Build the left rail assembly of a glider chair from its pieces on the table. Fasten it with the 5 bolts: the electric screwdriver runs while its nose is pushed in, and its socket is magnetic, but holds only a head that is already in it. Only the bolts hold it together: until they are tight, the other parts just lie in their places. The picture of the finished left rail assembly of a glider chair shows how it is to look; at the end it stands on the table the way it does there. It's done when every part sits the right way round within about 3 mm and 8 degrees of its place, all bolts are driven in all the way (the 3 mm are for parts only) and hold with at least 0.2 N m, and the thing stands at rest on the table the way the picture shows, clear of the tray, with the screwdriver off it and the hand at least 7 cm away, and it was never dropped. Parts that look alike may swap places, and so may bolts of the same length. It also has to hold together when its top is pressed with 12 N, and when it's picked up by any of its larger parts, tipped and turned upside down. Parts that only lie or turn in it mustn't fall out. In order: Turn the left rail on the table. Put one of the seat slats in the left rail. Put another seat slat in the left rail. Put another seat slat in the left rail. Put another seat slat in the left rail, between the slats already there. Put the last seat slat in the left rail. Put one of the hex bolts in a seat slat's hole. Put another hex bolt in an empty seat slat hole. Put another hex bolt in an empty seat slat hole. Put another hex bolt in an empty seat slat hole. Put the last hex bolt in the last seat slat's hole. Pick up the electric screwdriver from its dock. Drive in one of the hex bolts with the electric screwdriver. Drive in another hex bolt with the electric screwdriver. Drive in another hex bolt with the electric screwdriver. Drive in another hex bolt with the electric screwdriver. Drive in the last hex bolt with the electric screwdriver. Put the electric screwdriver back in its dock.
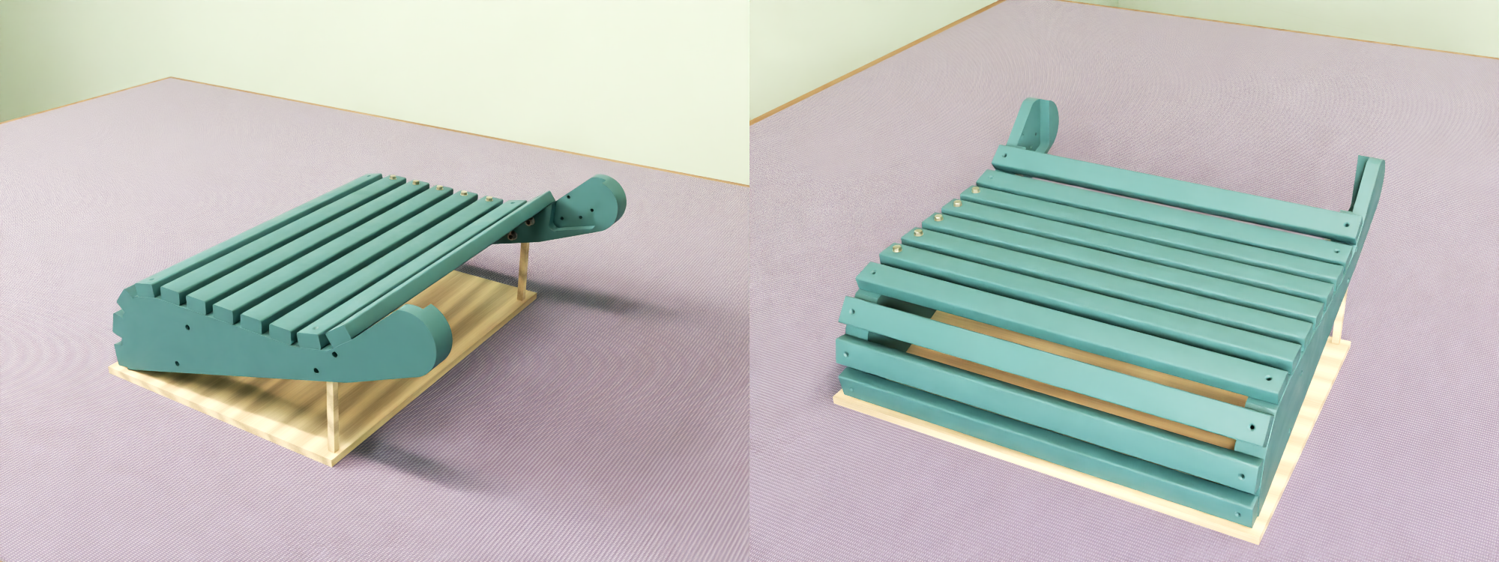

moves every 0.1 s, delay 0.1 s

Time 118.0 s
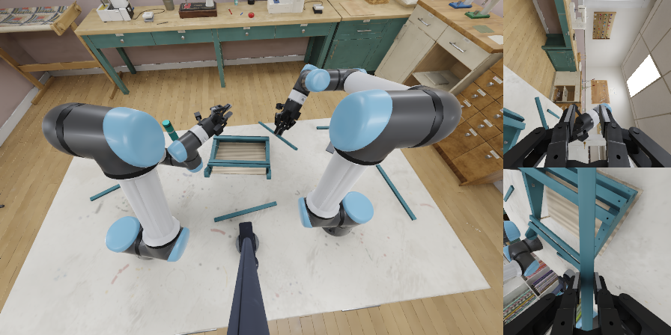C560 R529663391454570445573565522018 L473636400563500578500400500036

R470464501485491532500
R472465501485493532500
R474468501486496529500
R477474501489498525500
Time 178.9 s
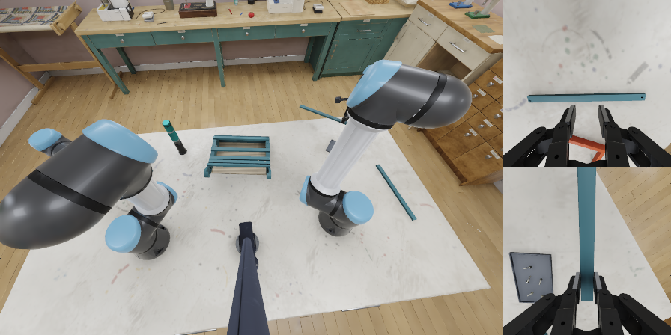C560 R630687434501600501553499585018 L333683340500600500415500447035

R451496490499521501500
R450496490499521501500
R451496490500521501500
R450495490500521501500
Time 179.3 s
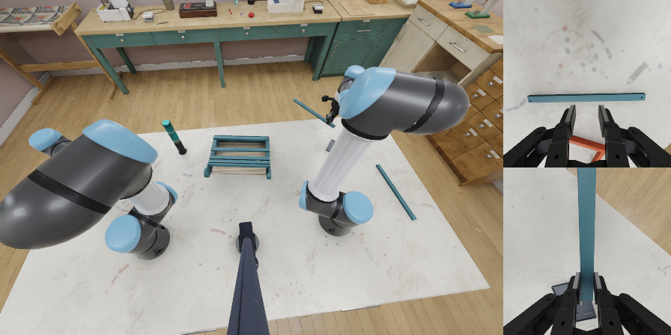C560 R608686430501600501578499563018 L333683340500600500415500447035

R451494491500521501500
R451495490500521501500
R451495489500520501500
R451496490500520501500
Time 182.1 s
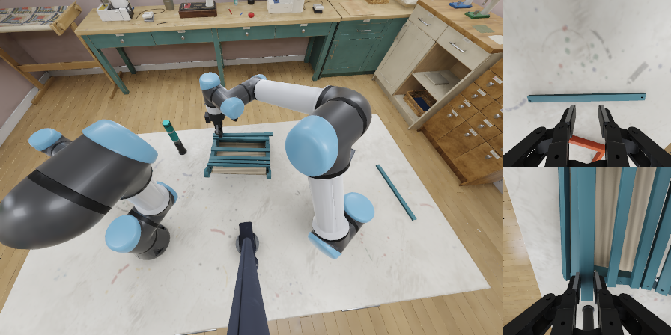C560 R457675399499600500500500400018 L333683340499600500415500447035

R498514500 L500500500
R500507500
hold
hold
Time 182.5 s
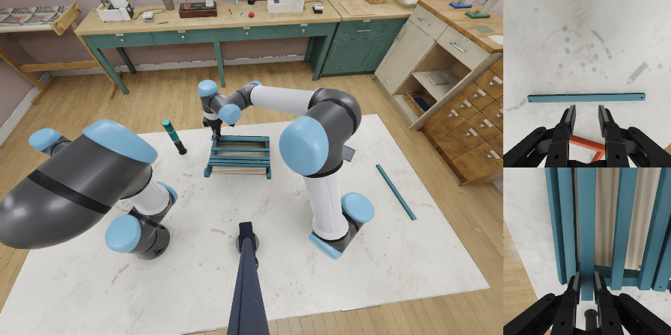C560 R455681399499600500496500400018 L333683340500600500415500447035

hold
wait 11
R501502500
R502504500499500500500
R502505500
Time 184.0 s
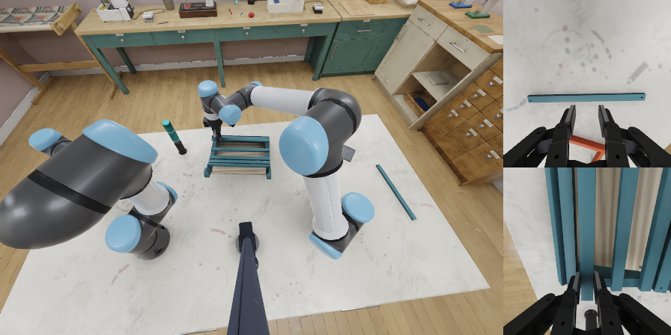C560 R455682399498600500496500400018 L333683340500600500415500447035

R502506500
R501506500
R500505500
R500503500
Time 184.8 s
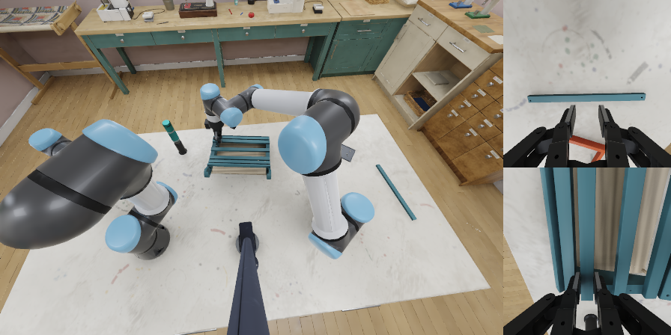C560 R456685399498600499496499400020 L333683340500600500415500447035

hold
hold
R500500500
R500498500
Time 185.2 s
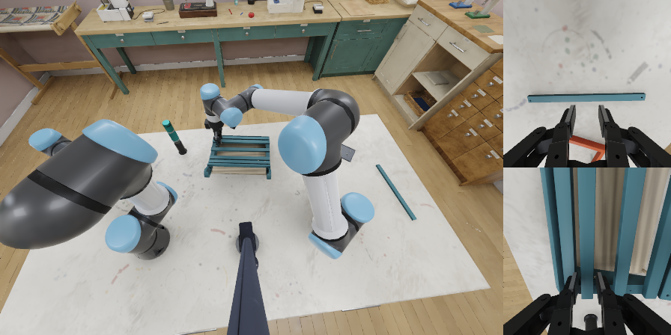C560 R456685399498600499496499400026 L333683340500600500415500447035

R500495500
R500493500
R500493500
R500495500
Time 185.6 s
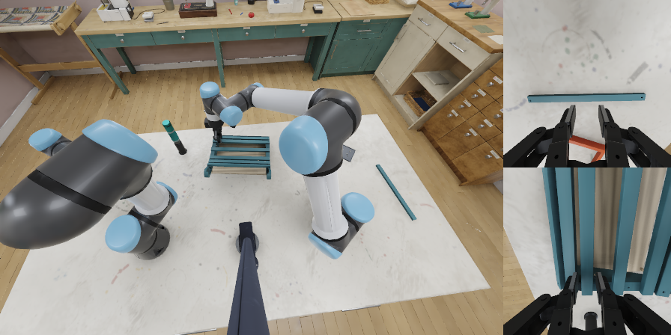C560 R456683399498600499496499400026 L333683340500600500415500447035

hold
hold
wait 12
R500501500500500500480
R500502500500500499500
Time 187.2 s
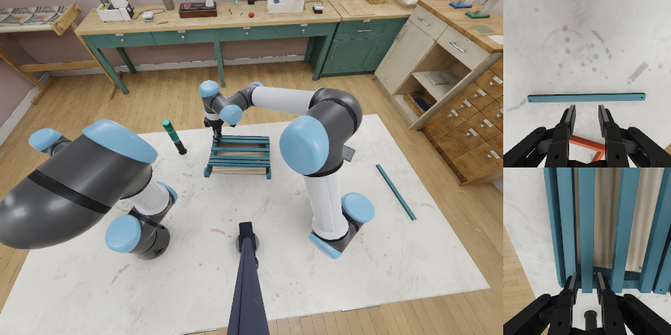C560 R456682399498600499496499400026 L333683340500600500415500447035

R500503500501500498500
R500504500
R500505500
R500505500
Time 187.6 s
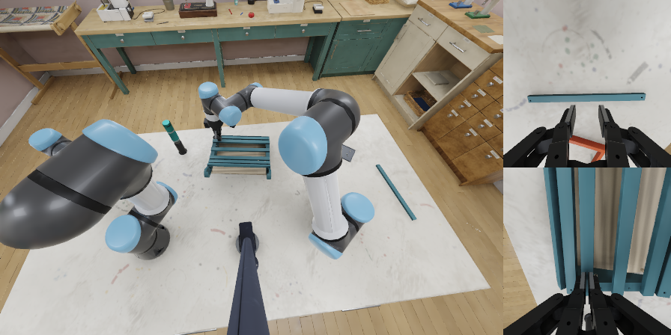C560 R456684399499600500496500400003 L333683340500600500415500447035

R500505500
hold
hold
R499503500
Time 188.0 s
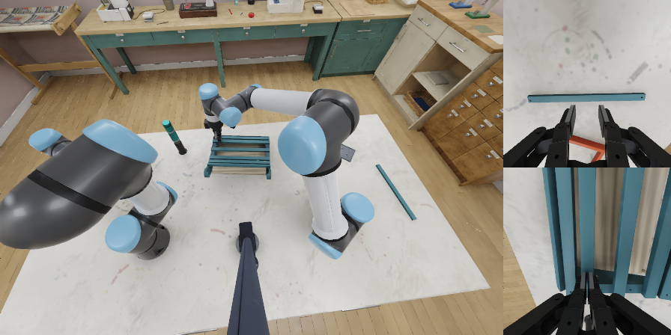C560 R456684399499600500496500400002 L333683340500600500415500447035

R498503500
R498502500
R498501500
R500500500
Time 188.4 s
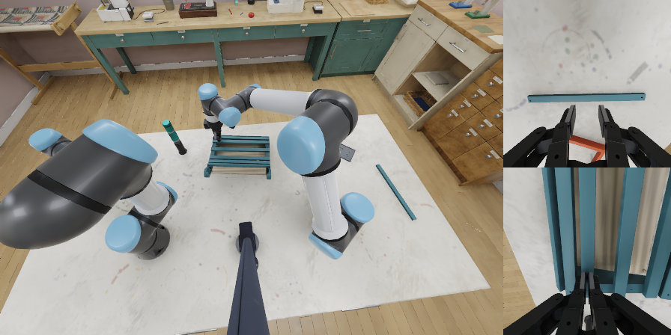C560 R455685399500600500496500400003 L333683340500600500415500447035

hold
hold
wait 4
R500497500
R500494500
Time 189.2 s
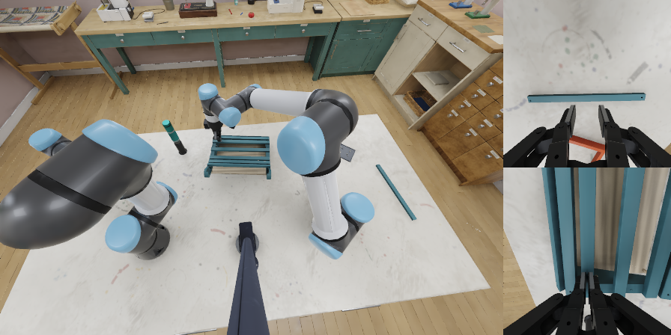C560 R455685399499600500496500400003 L333683340500600500415500447035

R500492500
R500492500
hold
hold
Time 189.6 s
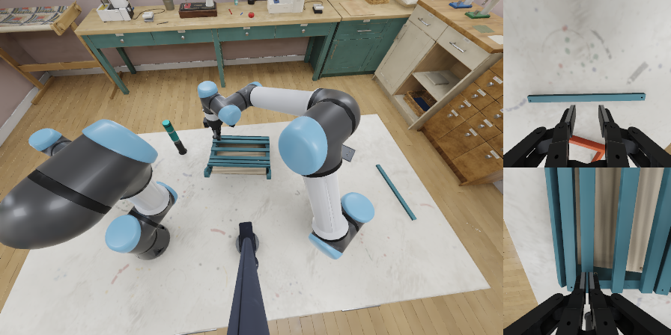C560 R455682399499600500496500400003 L333683340500600500415500447035

hold
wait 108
R500495500 L500501501500504500500
R500485498 L500503503500512500500
R501477490503497503506 L501506505500522500500
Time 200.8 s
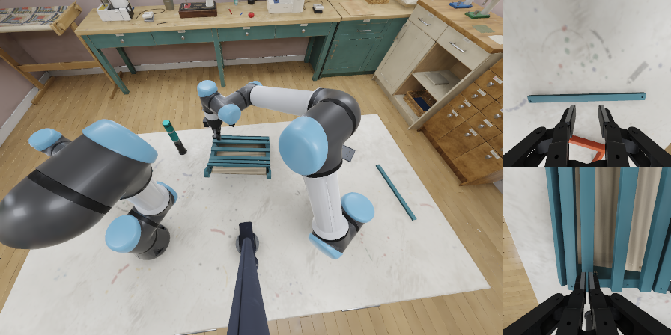C560 R455681399500600500496500400003 L333683340500600500414500449035

R503475476510491510500 L502509506500532500500
R506476465516487516503 L502511508500539500500
R509477460518486518500 L502512509500542501500
R509476456520485518505 L502512509500543501500
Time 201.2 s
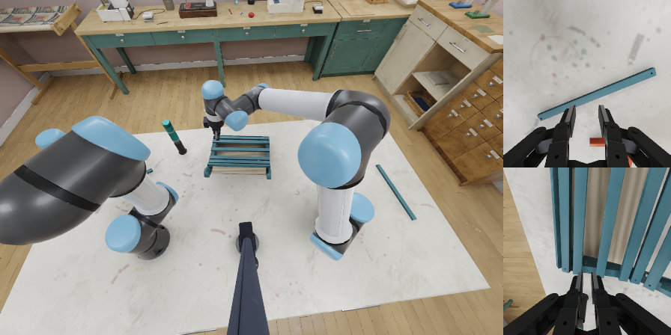C560 R456670390485598513507514401012 L333687343500600500400500492035

R508477456521486517500 L502512509500542500500
R508479456523486516504 L503512509500542500500
R508480456524487515500 L502512507501541500500
R508480457524488514504 L502513506501535500500
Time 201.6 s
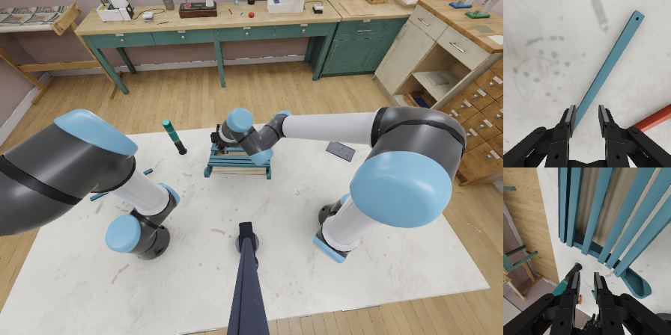C560 R460660370456582536520548415020 L334693347500600499416500555035

R509479457525489513500 L501514505500525501500
R508478457527491513505 L501515503500515501500
R507477457528492513500 L501516502
R508478456527493512503 L500513501
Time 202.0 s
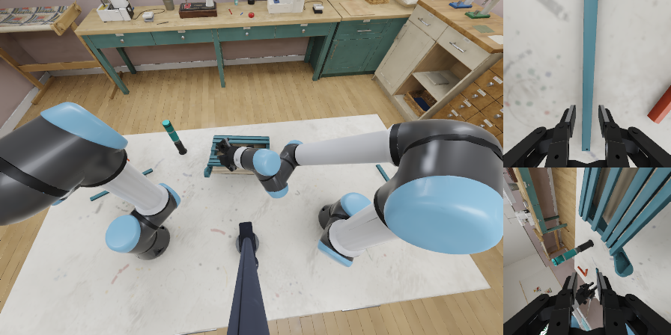C560 R464650351434553554518580443029 L335699349500600499445500583035

R508479458526495511500
R507481462524497510503 L500500500
R505485469521498509500
R503488476517499507500
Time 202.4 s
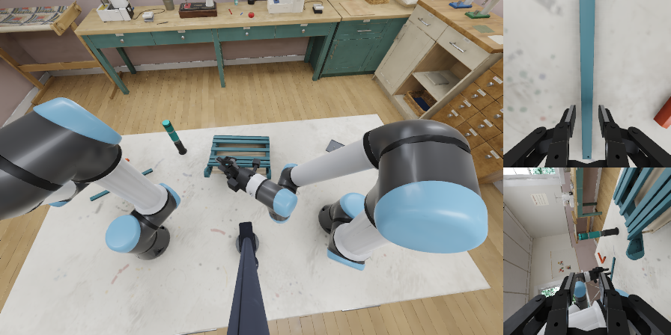C560 R469640332424519562507598480035 L335702349499600500445500584035

R501491483512500505500
R500495489508500503500
R499499496504500502500
R499500500501500501504
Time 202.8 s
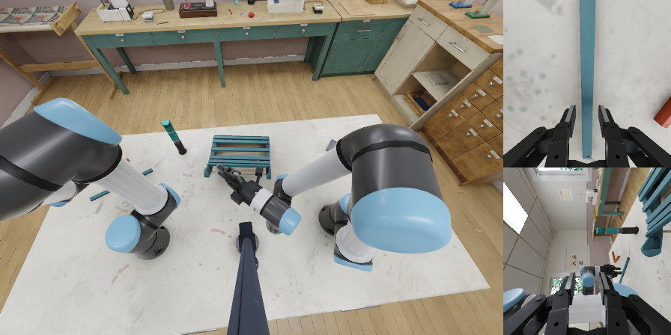C560 R471636323422501563500600499035 L335702349499600500445500584035

hold
hold
hold
R499500500500500500497
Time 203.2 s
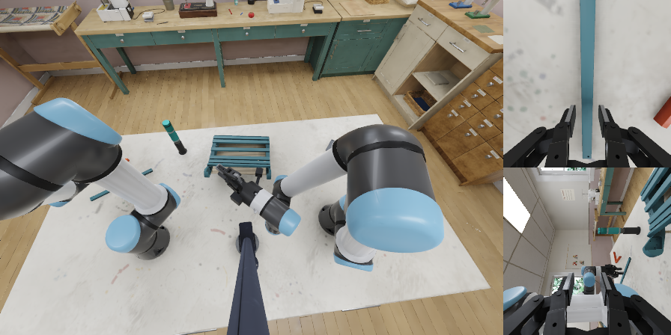C560 R470636323422500563499600500039 L335702349499600500445500584035

hold
R500500500
hold
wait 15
L500504500
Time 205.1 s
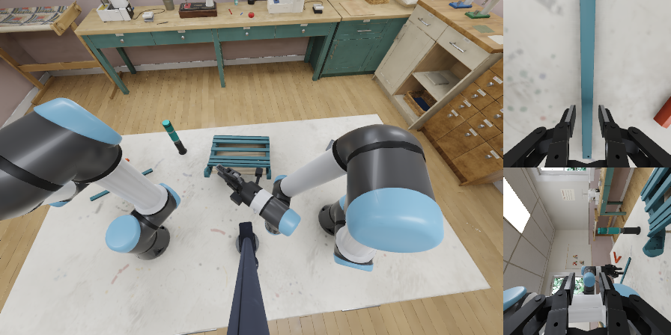C560 R470636323422500563500600500036 L335702349499600500445500584035

L500508500
L500510500500501499500
L500509500
L500508500
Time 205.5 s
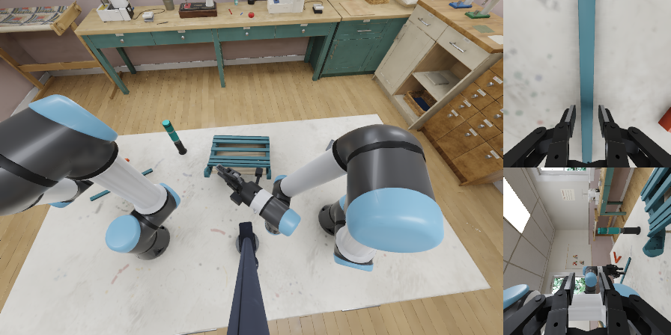C560 R470636323422500563500600500036 L335705349500600500446500584035

L500506500
L500504500
L500502500
L500501500
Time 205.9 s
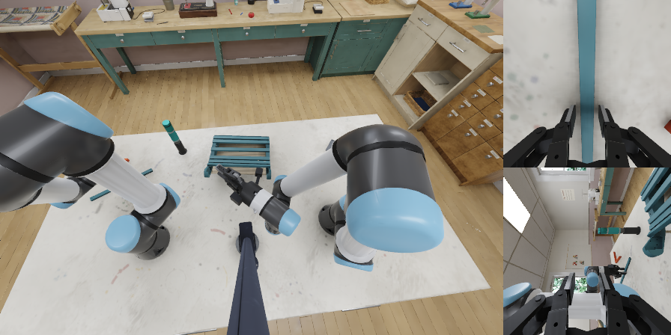C560 R470636323422500563500600500036 L335708349500600500446500584035

L500501500500500500466
L500500500
hold
hold
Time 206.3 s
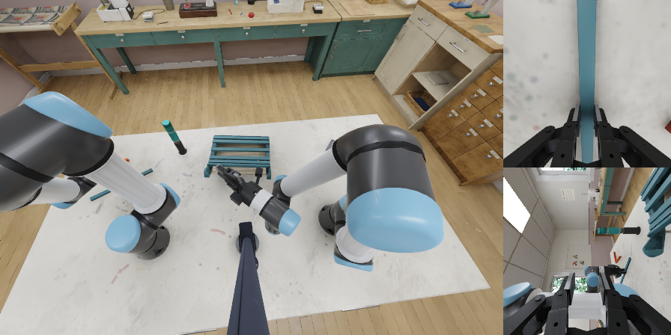C560 R470636323422500563499600500036 L335708349500600500446500584019

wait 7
R500500501 L500499500
R493500506 L500492500
R484501512 L500481501
R476501519 L503469501500499500500
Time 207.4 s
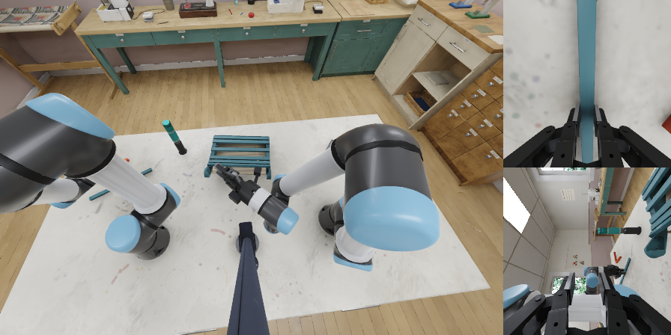C560 R468636325422500563499600500036 L335705349500600500446500584019

R470500524501500500500 L508461502499498499500
R471500523 L516464503496489496500
R474501520 L524472503492477492500
R480501515 L531479503489471491500
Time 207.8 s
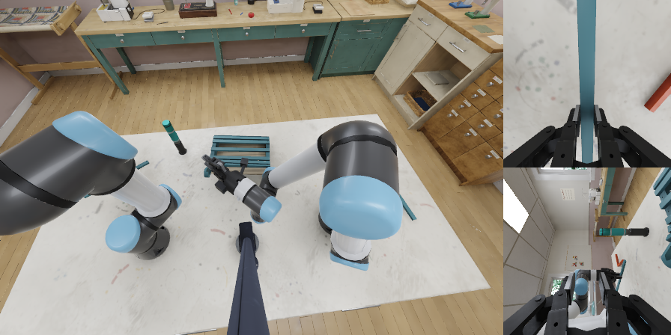C560 R456636335423500563500600500036 L340690350503600497436505576019

R486500511 L535483504487470491500
R492500506 L537483505486470492500
L538483505485471492500
R500499500 L539483505484470493500
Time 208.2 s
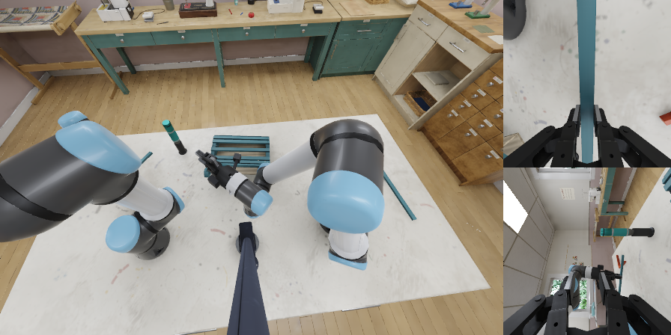C560 R450636339423499563500600501036 L355682352519597483411524538019

L538485505483471494500
R500500500 L537485506481472495500
L536484507480473496500
L536483505479473497500
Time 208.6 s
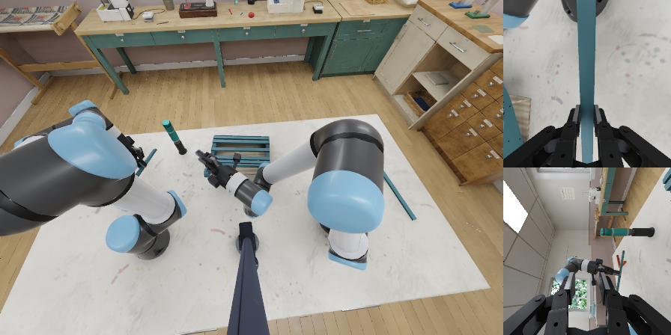C560 R450636339423499563500600501036 L372675354534589470406533490019

L537483504478473498500
L537484505477474499500
L536484505476476500500
L537483505475477501500
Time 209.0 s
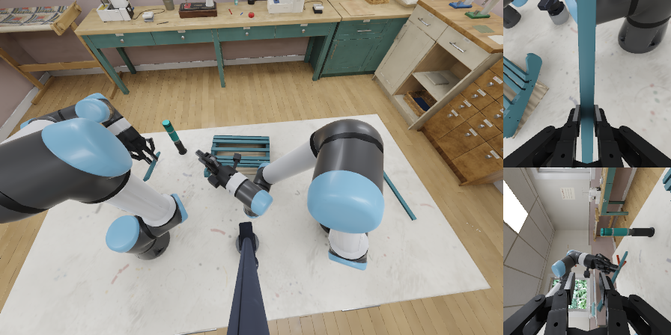C560 R450636339423499563500600501036 L388668356548578459419522445019

L537483505474477501500
L536483506473479502500
L536483507472480503500
L537484506472481503500
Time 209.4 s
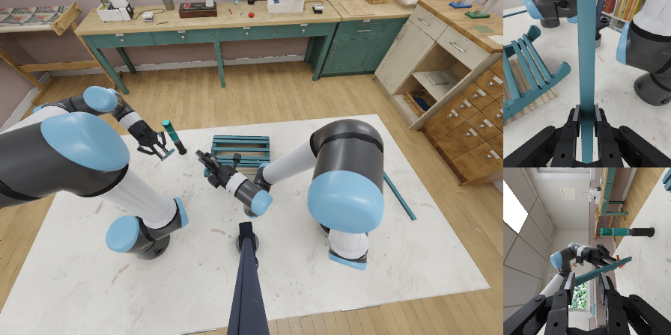C560 R450636339423499563500600501036 L404660358559563450441491420019

L538484505471482504500
L538483505470484505500
L537483505469485505500
L536483505469486505500
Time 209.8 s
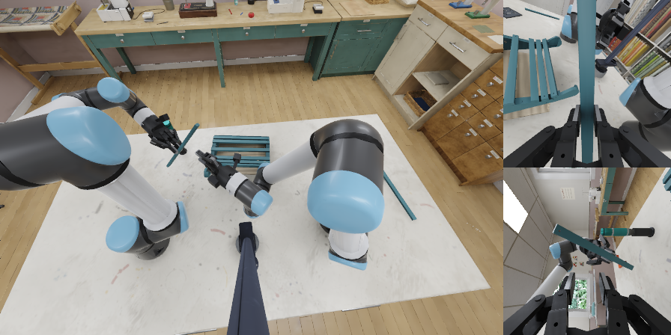C560 R450636339423499563500600501036 L420653360568545443465452420019

L536482505468488506500
L536482506468490506500
L536483506467491506500
L535484505468492507500
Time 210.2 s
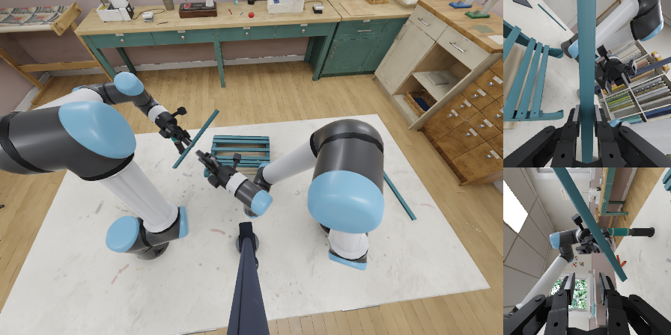C560 R450636339423499563500600501036 L436645362575525438484417447019

L534484505470494507500
L530486505473496506500
L523489504478498504500
L517492504483498503500
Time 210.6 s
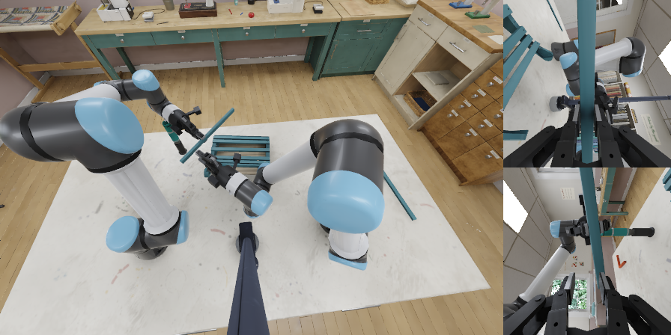C560 R450636339423499563500600501036 L450638364577507437497401485019

L512494503488499502500
L507497502493500501500
hold
hold
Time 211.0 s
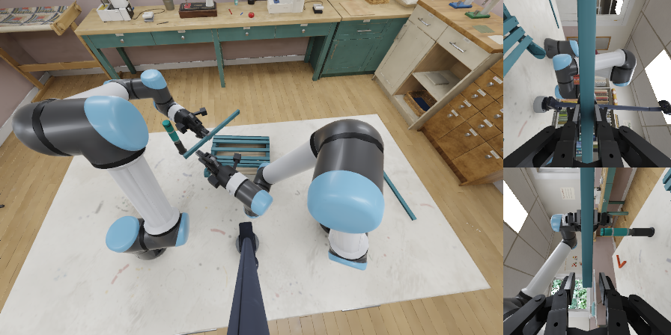C560 R450636339423499563500600501036 L454636365577500437500400500019

hold
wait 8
R497500502
R493500505
R491500507499500500500
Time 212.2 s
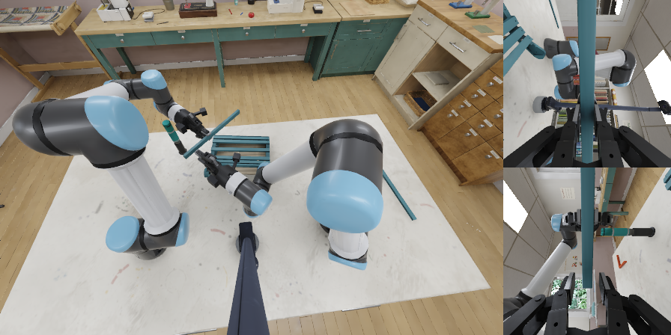C560 R449636340423499563500600501036 L454636365578500437500400500019

R491500507
R492500506
R493500505
R495500504
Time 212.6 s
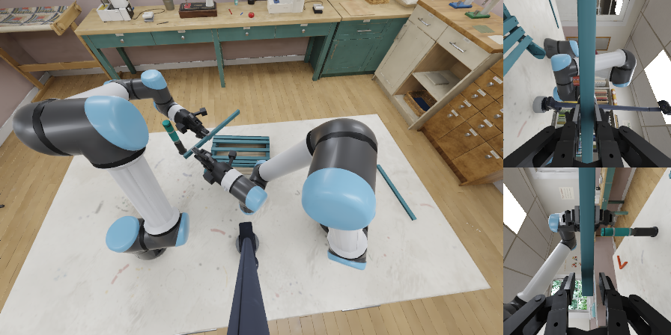C560 R446636343423500563500600500036 L454636365578500437500400500019

R497500503
R498500502
R499500501500499500464
hold
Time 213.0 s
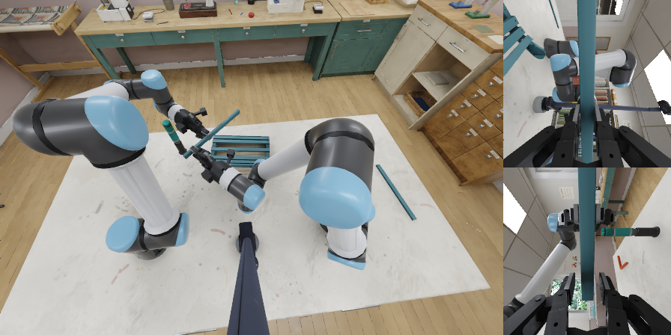C560 R444636344422500563500600500034 L454636365578500437500400500019

R500500500500500500500
hold
hold
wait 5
L500500500500499500518
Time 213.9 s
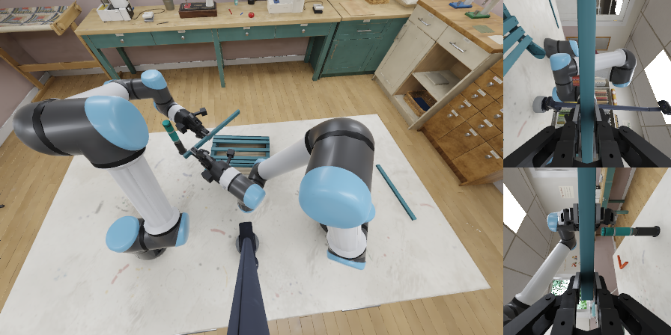C560 R444636344422500563500600500018 L454636365578500437500400500019

hold
hold
hold
L498500502
